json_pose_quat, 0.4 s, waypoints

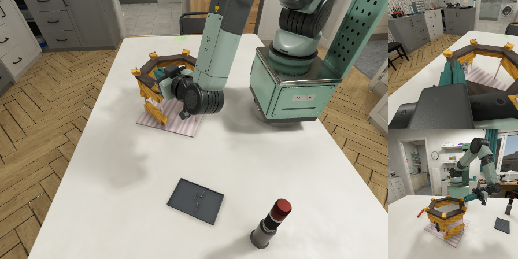R 466 85 260, 52 -84 -16, -83 -54 12, 6. Camera 395 648 584, -4 -70 -72, -100 7 -1
{"arm": {"position": [0.466, 0.085, 0.260], "rotation": [0.350, 0.687, -0.328, 0.546], "gripper": 0.006}}

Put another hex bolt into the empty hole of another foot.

{"arm": {"position": [0.469, 0.080, 0.241], "rotation": [0.339, 0.670, -0.362, 0.553], "gripper": 0.000}}
